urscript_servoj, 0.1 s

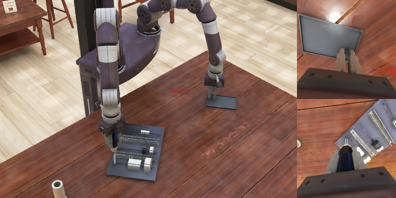R joints 57 18 32 95 0 35 -42, 263 -507 146, 0 0 -100, 26 97 0, 33. L joints -13 50 15 93 0 22 124, 464 96 24, 0 0 -100, -93 -36 0, 14. Torso joints 682. Base. Camera 860 -1362 1218, -35 68 -64, 89 46 1
servoj([1.0007, 0.3197, 0.5519, 1.6628, -0.0040, 0.6113, -0.7369]) # right
rq_move(167) # right
servoj([-0.2257, 0.8686, 0.2560, 1.6276, 0.0040, 0.3904, 2.1626]) # left
rq_move(216) # left
set_torso([0.682])
set_base([0.000, 0.000, 0.0000])

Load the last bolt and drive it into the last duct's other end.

servoj([1.0020, 0.3196, 0.5569, 1.6659, -0.0028, 0.5972, -0.7384]) # right
rq_move(254) # right
servoj([-0.2112, 0.8142, 0.2522, 1.6644, 0.0055, 0.4106, 2.1474]) # left
rq_move(221) # left
set_base([0.000, 0.000, 0.0006])
